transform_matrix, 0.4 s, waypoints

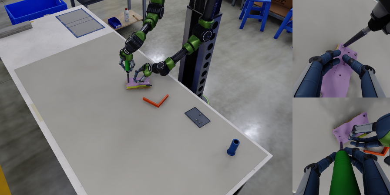R 574 -12 939, -1 1 -100, -58 82 2, 14, tips 0 -16 145, 12 15 146, -12 16 146. L 532 21 842, 58 -38 -72, -18 -92 34, 4, tips 0 11 146, 12 -10 147, -12 -10 146. Base. Camera 1246 1074 1995, -42 -55 -73, -79 61 0
right matrix: -0.818 -0.575 -0.008 0.574 -0.575 0.818 0.014 -0.012 -0.002 0.016 -1.000 0.939; gripper: 0.014; thumb: 0.000 -0.016 0.145; index: 0.012 0.015 0.146; middle: -0.012 0.016 0.146
left matrix: 0.792 -0.184 0.582 0.532 0.063 -0.923 -0.378 0.021 0.608 0.336 -0.720 0.842; gripper: 0.004; thumb: 0.000 0.011 0.146; index: 0.012 -0.010 0.147; middle: -0.012 -0.010 0.146
base: 0.000 0.000 0.000

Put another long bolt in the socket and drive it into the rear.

right matrix: -0.818 -0.575 -0.009 0.576 -0.575 0.818 0.012 -0.012 0.001 0.015 -1.000 0.936; gripper: 0.000; thumb: 0.000 0.007 0.134; index: 0.012 0.000 0.140; middle: -0.012 -0.006 0.136
left matrix: 0.792 -0.184 0.582 0.532 0.063 -0.923 -0.378 0.021 0.608 0.336 -0.719 0.842
